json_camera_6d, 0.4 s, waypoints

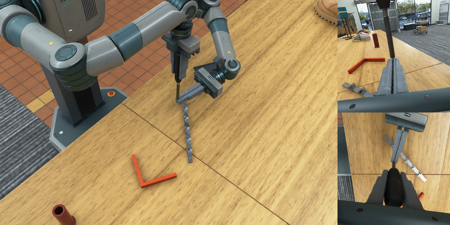R 34 -139 1062, -1 61 79, 66 60 -46, 28. L 42 -48 1191, -82 51 -27, -57 -66 50, 1. Base. Camera 1020, 0 -61 -79
{"right": {"position": [0.034, -0.139, 1.062], "rotation": [0.752, -0.517, 0.409, 0.659, 0.599, -0.456], "gripper": 0.028}, "left": {"position": [0.042, -0.048, 1.191], "rotation": [-0.074, -0.559, -0.826, -0.568, -0.657, 0.496], "gripper": 0.001}, "base": [0.000, 0.000, 0.000]}

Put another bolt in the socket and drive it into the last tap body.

{"right": {"position": [0.035, -0.137, 1.063], "rotation": [0.946, -0.253, 0.204, 0.325, 0.751, -0.575], "gripper": 0.019}, "left": {"position": [0.042, -0.048, 1.190], "rotation": [-0.073, -0.560, -0.825, -0.569, -0.656, 0.495], "gripper": 0.000}, "base": [0.000, 0.000, 0.000]}
